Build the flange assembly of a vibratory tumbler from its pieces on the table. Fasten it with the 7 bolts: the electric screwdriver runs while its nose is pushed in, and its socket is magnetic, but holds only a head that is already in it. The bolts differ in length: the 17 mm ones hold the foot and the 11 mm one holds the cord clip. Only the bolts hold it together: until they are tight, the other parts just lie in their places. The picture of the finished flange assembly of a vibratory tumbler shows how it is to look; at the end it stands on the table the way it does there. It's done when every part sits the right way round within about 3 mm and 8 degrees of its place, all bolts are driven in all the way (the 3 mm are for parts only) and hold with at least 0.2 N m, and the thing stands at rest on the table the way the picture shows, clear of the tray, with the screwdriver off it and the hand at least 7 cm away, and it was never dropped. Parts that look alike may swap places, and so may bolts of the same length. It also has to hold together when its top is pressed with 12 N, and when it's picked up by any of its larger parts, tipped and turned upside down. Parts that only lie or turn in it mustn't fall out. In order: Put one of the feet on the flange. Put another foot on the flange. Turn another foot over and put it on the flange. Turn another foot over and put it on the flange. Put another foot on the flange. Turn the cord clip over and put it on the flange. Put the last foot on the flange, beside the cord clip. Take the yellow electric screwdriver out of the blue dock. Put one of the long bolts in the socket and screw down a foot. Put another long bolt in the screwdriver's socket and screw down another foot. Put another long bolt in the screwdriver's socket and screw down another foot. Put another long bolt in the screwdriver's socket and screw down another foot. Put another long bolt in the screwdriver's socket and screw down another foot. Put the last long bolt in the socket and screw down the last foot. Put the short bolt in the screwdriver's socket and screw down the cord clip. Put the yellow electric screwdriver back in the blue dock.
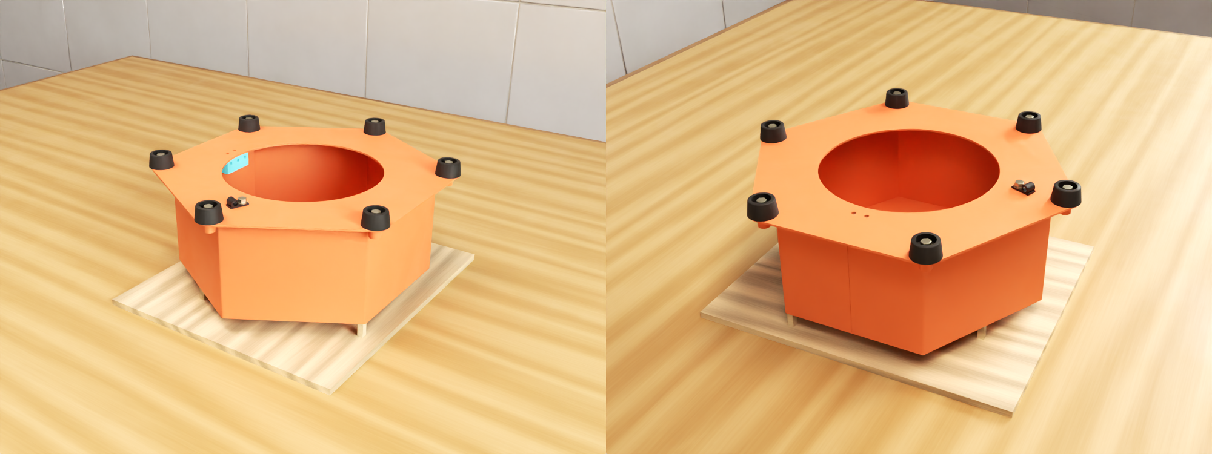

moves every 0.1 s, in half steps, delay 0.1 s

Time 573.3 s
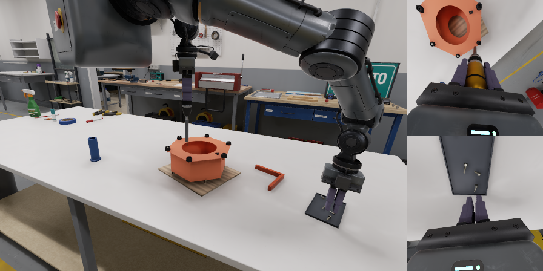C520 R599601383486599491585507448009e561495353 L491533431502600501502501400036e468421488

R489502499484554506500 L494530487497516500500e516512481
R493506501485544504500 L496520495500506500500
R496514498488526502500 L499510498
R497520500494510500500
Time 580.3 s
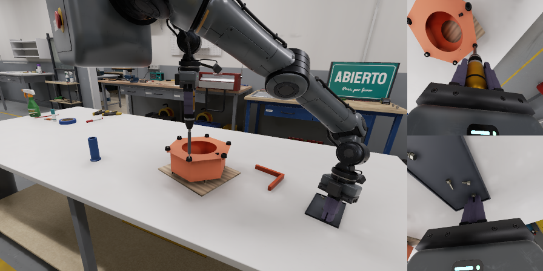C520 R600611385477596486558501418003e553508383 L494542427502600500491500400036e474426482

R500484500e521476466
R502472499 L500500500
R503468497
R502476499 L500504500
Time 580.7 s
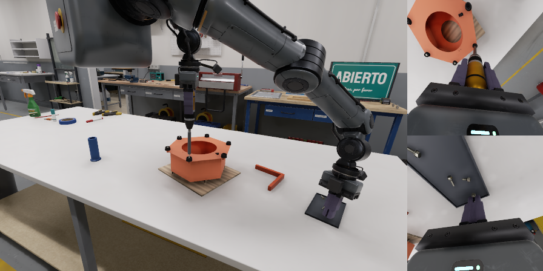C520 R600607385478596485558501418003e557504376 L495542427502600500491500400036e474427482

R498490501 L500504500
R498498501 L500504500
hold
hold
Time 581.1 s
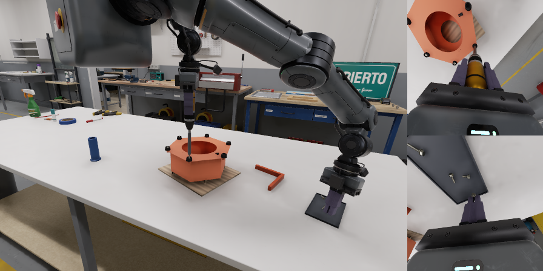C520 R600605385477596486558501418003e559501373 L495543427502600500491500400036e474427482

hold
hold
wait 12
L498498501
L498492501
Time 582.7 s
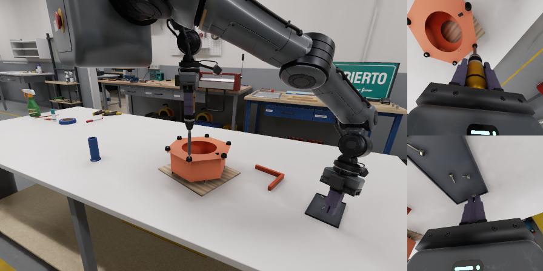C520 R600605385477596486558501418003e559501373 L495543427502600500491500400036e474427482

hold
hold
hold
L498498501
L498500501
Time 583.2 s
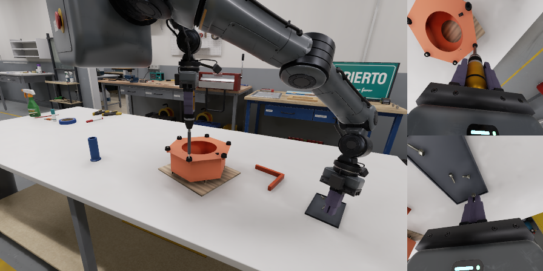C520 R600605385477596486558501418003e559501373 L494542427502600500491500400036e474427482

L501502502
L500504500
L500504500
hold
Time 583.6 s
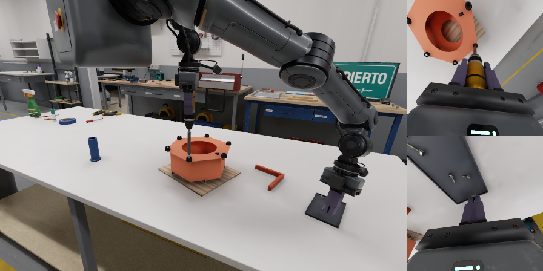C520 R600605385477596486558501418003e559501373 L494542428502600500491500400036e474427482

hold
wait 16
L500498500
L500494500
hold
